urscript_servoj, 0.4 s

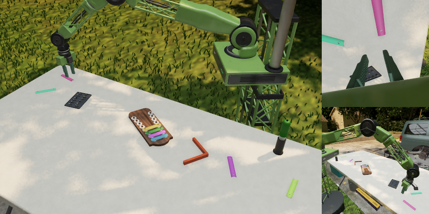R joints 12 71 64 5 52 25, 1040 -192 66, -10 9 -99, -65 -76 -1, 40. Torso joints 791. Base. Camera 590 1613 1123, -5 -81 -59, -100 6 1
servoj([0.2104, 1.2343, 1.1163, 0.0860, 0.9136, 0.4369])
rq_move(158)
set_torso([0.791])
set_base([0.000, 0.000, 0.0000])

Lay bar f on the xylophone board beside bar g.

servoj([0.2099, 1.2327, 1.1192, 0.0841, 0.9110, 0.4389])
set_base([0.046, -0.029, -0.0301])
